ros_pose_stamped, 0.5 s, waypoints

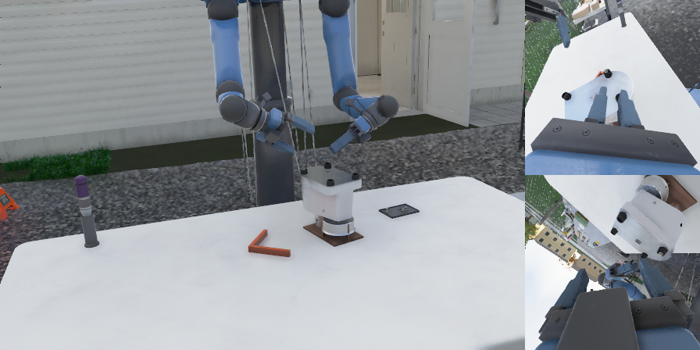R 636 -123 1091, -2 86 -50, -59 -42 -69, 94. L 512 35 1015, 7 -86 -51, -86 21 -47, 23. Base. Camera 2085 -599 1480, -92 23 -31, 26 96 -6
right_pose: {position: {x: 0.6359, y: -0.1232, z: 1.0913}, orientation: {x: -0.826, y: 0.263, z: 0.164, w: 0.470}}
right_gripper: {position: 0.0940}
left_pose: {position: {x: 0.5121, y: 0.0351, z: 1.0150}, orientation: {x: 0.444, y: -0.746, z: 0.445, w: 0.220}}
left_gripper: {position: 0.0227}
base: {forward: 0.0000, left: 0.0000, turn_left: 0.000}

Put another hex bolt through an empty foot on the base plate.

right_pose: {position: {x: 0.6361, y: -0.1228, z: 1.0912}, orientation: {x: -0.826, y: 0.263, z: 0.165, w: 0.470}}
left_pose: {position: {x: 0.5108, y: 0.1079, z: 0.9550}, orientation: {x: 0.224, y: -0.913, z: 0.308, w: 0.147}}
base: {forward: 0.0007, left: 0.0000, turn_left: 0.000}
